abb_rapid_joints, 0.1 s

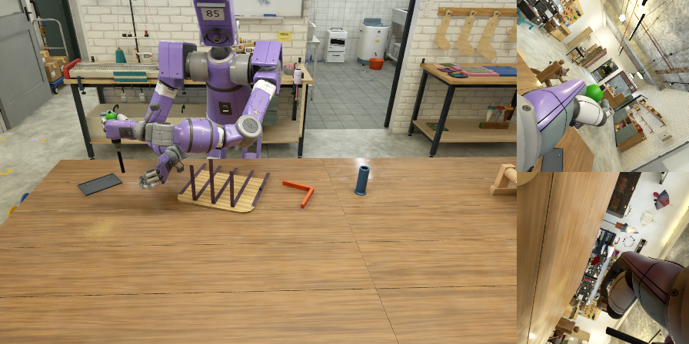R joints 40 27 -46 115 -47 -72 -5, 531 -181 878, 57 -78 -25, 81 58 6, 0, tips 17 38 106, 19 51 108, 7 44 64, -11 42 57. L joints 87 -2 -62 69 127 -36 18, 469 -289 1094, -64 -77 2, -77 64 -2, 0, tips 35 -65 102, 20 -39 66, 6 -38 66, -10 -35 60. Torso joints 415. Base. Camera 1486 408 1547, -85 -15 -50, -18 98 2
T_ROB_R: MoveAbsJ [39.9,26.6,-46.5,114.7,-47.3,-71.6,-5.0], vmax, fine, tool0;
T_ROB_R: g_MoveTo 0.0;
T_ROB_R: Set_thumb [16.9,38.2,106.3];
T_ROB_R: Set_index [19.2,50.6,108.2];
T_ROB_R: Set_middle [6.8,44.4,63.8];
T_ROB_R: Set_ring [-10.7,42.4,56.5];
T_ROB_L: MoveAbsJ [86.8,-1.6,-61.7,68.9,126.6,-35.8,17.9], vmax, fine, tool0;
T_ROB_L: g_MoveTo 0.0;
T_ROB_L: Set_thumb [34.8,-64.7,102.4];
T_ROB_L: Set_index [19.9,-39.1,66.3];
T_ROB_L: Set_middle [6.0,-38.1,65.9];
T_ROB_L: Set_ring [-9.6,-35.5,60.0];
Set_torso [415.4];
Set_base [0.0,0.0,0.0];

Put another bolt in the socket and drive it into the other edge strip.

T_ROB_R: MoveAbsJ [38.3,31.3,-46.5,118.2,-44.7,-67.1,-4.6], vmax, fine, tool0;
T_ROB_R: g_MoveTo 0.5;
T_ROB_R: Set_thumb [17.1,41.6,104.0];
T_ROB_R: Set_index [20.1,46.5,105.3];
T_ROB_R: Set_ring [-10.7,42.4,56.4];
T_ROB_L: MoveAbsJ [87.0,-1.5,-61.9,69.0,126.5,-35.7,18.1], vmax, fine, tool0;
T_ROB_L: Set_thumb [34.3,-65.7,101.7];
T_ROB_L: Set_index [20.6,-47.1,57.3];
T_ROB_L: Set_middle [6.3,-45.2,59.1];
T_ROB_L: Set_ring [-10.6,-44.3,53.9];
Set_base [-0.1,0.2,0.0];
